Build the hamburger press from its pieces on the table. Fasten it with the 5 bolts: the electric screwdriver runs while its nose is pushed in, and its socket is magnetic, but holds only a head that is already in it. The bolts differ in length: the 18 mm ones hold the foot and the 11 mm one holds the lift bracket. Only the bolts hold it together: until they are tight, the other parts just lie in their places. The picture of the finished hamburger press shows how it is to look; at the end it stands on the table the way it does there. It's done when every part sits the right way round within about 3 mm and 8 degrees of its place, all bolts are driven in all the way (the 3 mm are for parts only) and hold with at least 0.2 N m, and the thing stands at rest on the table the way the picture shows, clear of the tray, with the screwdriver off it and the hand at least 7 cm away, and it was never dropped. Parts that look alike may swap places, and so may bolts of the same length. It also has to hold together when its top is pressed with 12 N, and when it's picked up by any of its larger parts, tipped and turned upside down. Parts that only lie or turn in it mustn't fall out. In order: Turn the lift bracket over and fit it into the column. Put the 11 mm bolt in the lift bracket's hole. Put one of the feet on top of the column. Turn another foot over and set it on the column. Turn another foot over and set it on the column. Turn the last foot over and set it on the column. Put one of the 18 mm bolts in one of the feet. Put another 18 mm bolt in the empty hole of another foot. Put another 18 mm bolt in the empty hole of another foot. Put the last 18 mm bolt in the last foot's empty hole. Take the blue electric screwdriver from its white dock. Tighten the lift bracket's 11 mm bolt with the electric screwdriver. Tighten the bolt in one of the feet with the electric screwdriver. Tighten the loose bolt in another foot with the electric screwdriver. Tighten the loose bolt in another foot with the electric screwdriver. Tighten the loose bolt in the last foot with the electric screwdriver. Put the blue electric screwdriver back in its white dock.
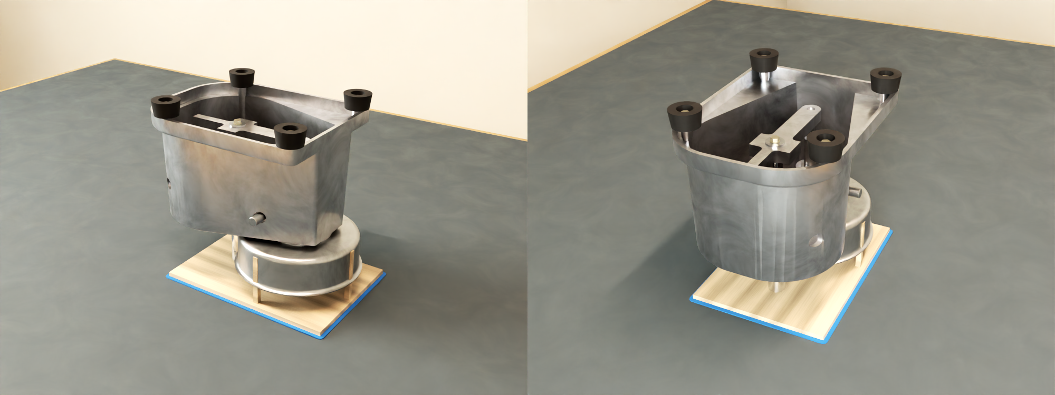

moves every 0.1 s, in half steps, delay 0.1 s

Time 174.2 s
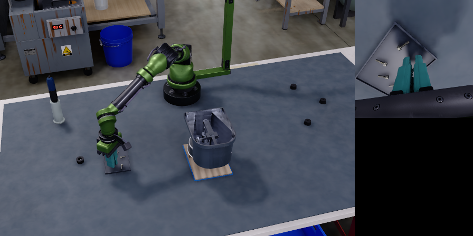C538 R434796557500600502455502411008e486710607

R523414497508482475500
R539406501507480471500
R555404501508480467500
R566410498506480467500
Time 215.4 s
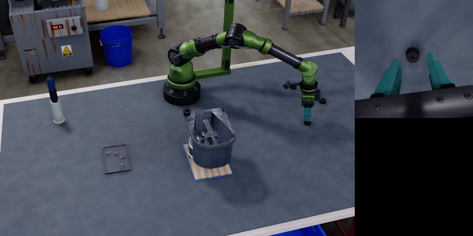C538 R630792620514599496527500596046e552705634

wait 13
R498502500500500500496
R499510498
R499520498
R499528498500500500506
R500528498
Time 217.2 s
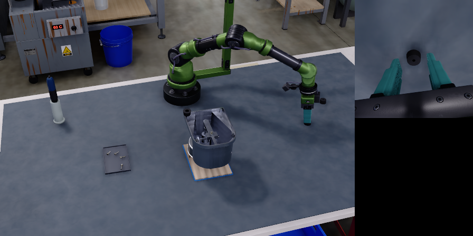C538 R630795620514599497527500596043e552706633

R500522500
R500516500
R500510500
R500508500500500500460
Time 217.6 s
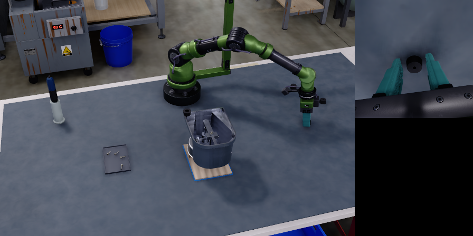C538 R630800620514599497527500596042e553708632

R500504500500500500460
R500502500500500500460
hold
hold
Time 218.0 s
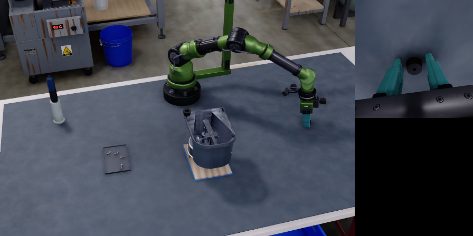C538 R630801620514599497526500596034e554709632

R500500500500500500472
hold
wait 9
Re507490520
hold
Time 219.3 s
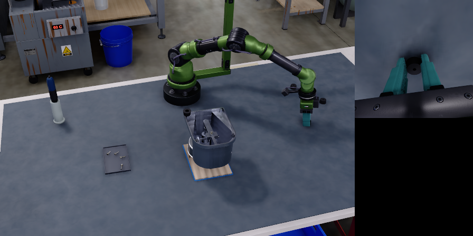C538 R630801620514599497527500596027e554709632

hold
R500500500
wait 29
R498488500499498506500
R496476499497496512500
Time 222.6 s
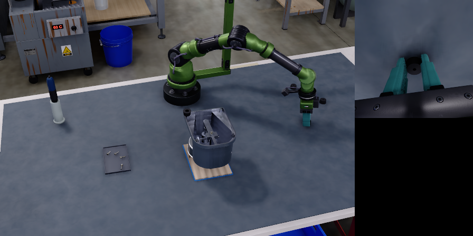C538 R630800619513599497526500596027e555708635

R482466491494492523500
R462460480491486537500
R441462473492482548500
R425468469493482556500
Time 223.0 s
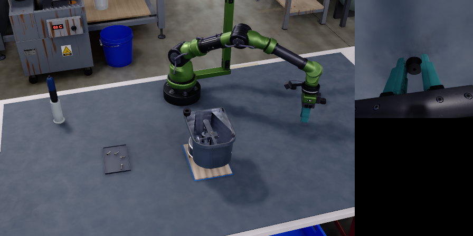C538 R624793617493599492517509598027e557708638

R413476466493480560500
R405482466497480563500
R405490466498482565500
R409498467500484566500
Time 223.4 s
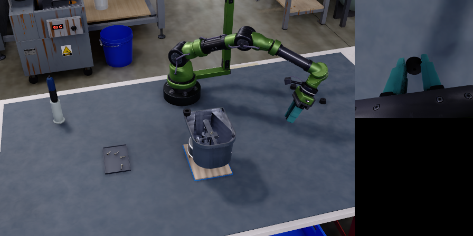C538 R605788609452587485497516599027e562713642

R412506466503484565500
R416510465503486563500
R427518470505488557500
R442528476505492548500
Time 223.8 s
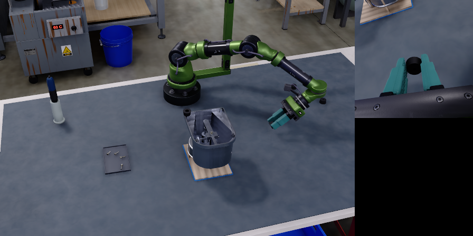C538 R587789602420557479480508598027e568723645

R463532483503494538500
R480528491502496525500
R491518496502498515500
R496510499
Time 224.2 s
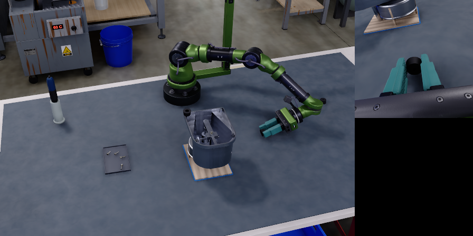C538 R579796599410536477475500597027e572737646

R498506500
R500506500500500500515
hold
hold
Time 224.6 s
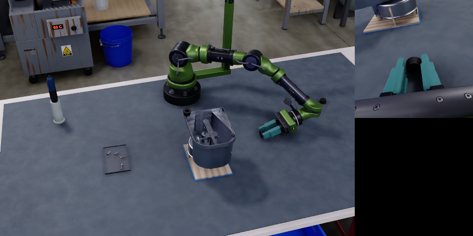C538 R579797599409534477475500597027e572740646

hold
hold
hold
hold
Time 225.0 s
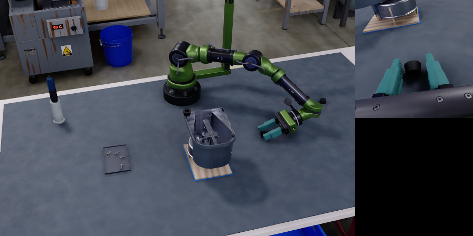C538 R579797599409534477475499597042e573740646

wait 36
R500498500502500492500
R500498500505500481500
R500496500510500469500
R500494500512500458504
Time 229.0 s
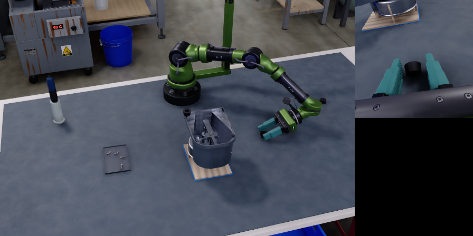C538 R579797599412541477475499597042e571735645

R502492500515500448500e435388453
R502490500517500440500
R504488501518500434500
R504488499518498434500
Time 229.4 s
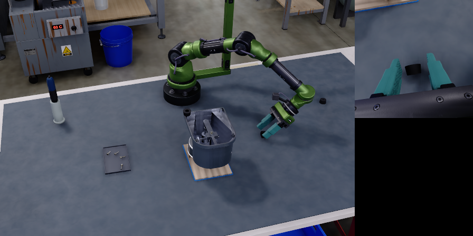C538 R579795599433572483474498597046e558712636

R504488499518498434500
R502488499518500434500
R501490496516500434500
R499496494515498438500
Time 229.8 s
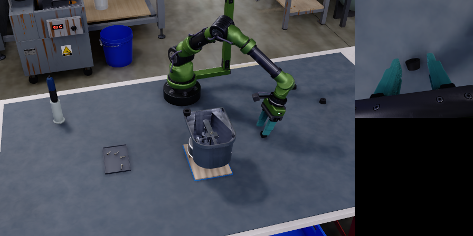C538 R580792599476597495473498596046e535694630

R499502494515498446500
R501506496513498456500
R500506498508498467500
R500504500505500479500
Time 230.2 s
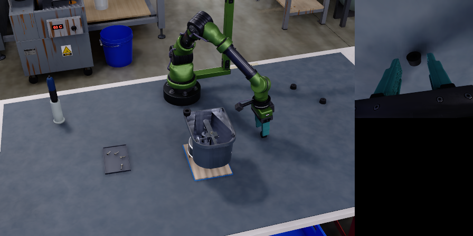C538 R580792598517598505471500596046e516689625

R500502500503500488500
hold
hold
hold
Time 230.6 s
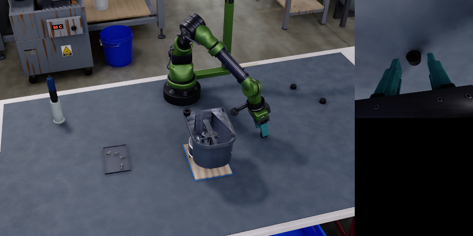C538 R580793598527596508471500596046e511689623

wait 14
R500502500500500500496
R502512500
R502524500
R501526502500500502506
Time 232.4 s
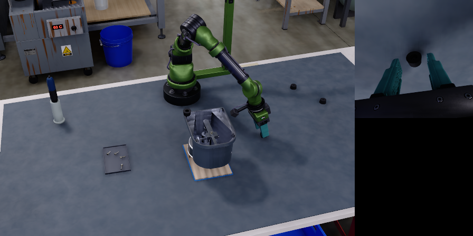C538 R580794598527596508471501596046e511690622

R500522502
R500516500
R500510500500502500460
R500504500500502500460
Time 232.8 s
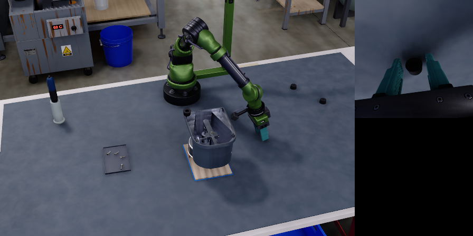C538 R580799599526596508471500596042e513692621

R500502500500500500460
R500500500500500500465
R500500500
hold
hold
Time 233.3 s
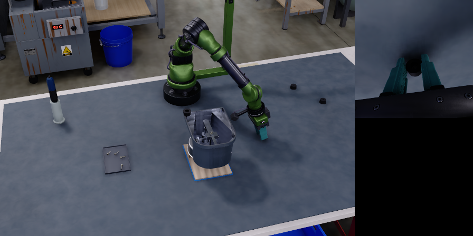C538 R580799599526596507472500596028e513692620

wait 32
R500496500
R502482499498498501500
R500464498492496508500
R495446497485492519500
R487432493476490529500
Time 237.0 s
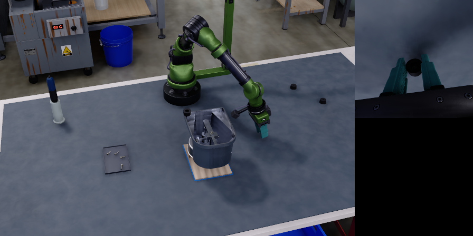C538 R580795598524597505470502595028e514690623

R475416492471488536500
R466406489467486541500
R457404483466486545500
R449408479466486547500
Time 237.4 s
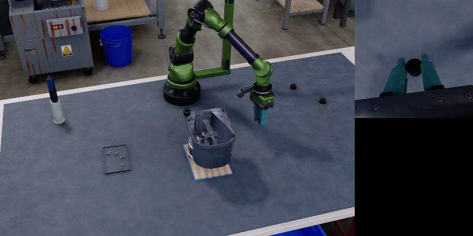C538 R575778597499599486460513591028e519680638

R439412479467486550500
R431418479468486554500
R424428473470486554500
R417436469470488554500
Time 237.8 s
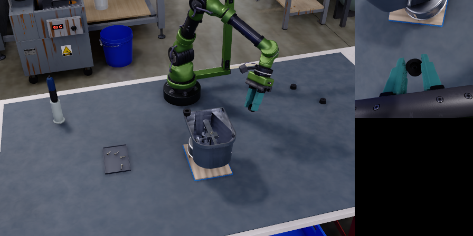C538 R563758592468586460445517581028e520676649

R413442470472490555500
R414450473475492553500
R423468477480494547500
R441486481485494537500
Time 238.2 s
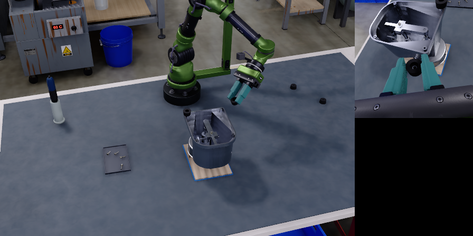C538 R545746586443558441433509574028e519674654

R462504487489496526500
R481516493492498515500
R492512498496500507500
hold
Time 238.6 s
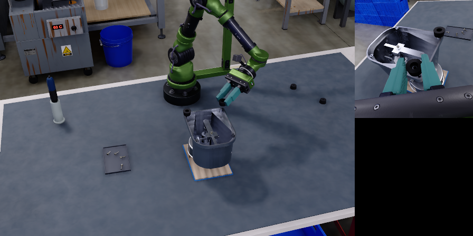C538 R536745583435540435430502571028e521675653

hold
hold
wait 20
R500504500
R496514501
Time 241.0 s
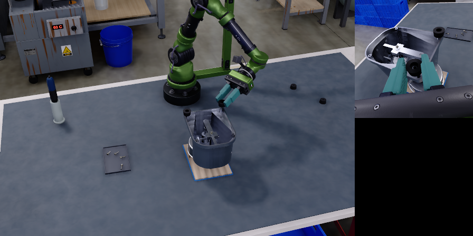C538 R535746583435539435430501571028e521676652

R494518501
R496512499
R500508500
R500506500
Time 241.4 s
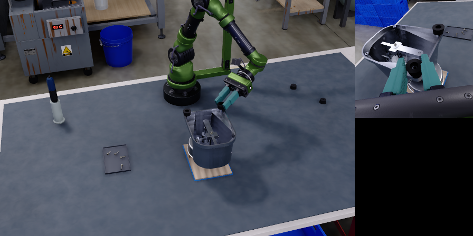C538 R535749583435539435430501571028e522676651

R500506500
R500506500
R500504500500500500514
R500502500500500500511
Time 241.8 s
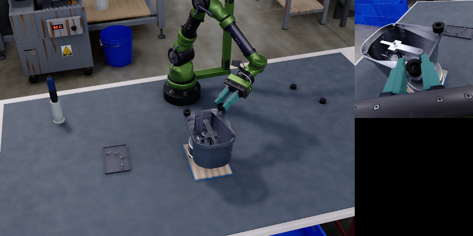C538 R535750583435539435430501571028e523676651

hold
hold
hold
hold
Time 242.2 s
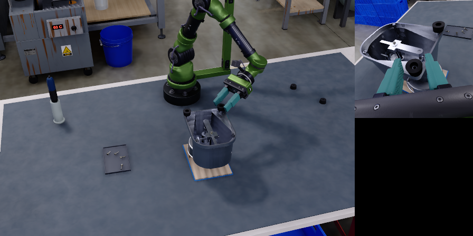C538 R535750583434539435430501571042e523677651

hold
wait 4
Re507498512
hold
hold
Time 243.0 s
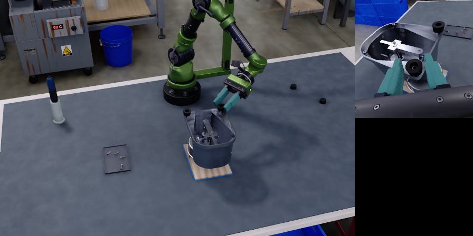C538 R534750583434539435430501571039e523676652

hold
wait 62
R500486500
R502470500
R515456499501502494500
